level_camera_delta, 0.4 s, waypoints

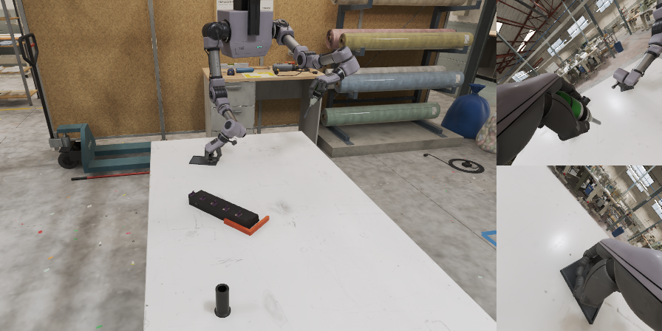R -179 830 1671, -7 99 8, -93 -4 -36, 0, tips 15 40 108, 21 51 109, 5 44 74, -11 40 66, -27 38 60. L 334 452 1654, -36 92 -14, 85 38 36, 28, tips 14 -25 124, 22 -68 125, 5 -68 125, -12 -43 56, -28 -40 51. Base. Camera 831, 1 45 89, 100 -2 0

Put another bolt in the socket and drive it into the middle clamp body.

R500501500500500500501t501502499i500498499m500500495r500500496l500500497 L500499500500500500485t504467488i499520493m500519492r500501500l500501501 B500500500
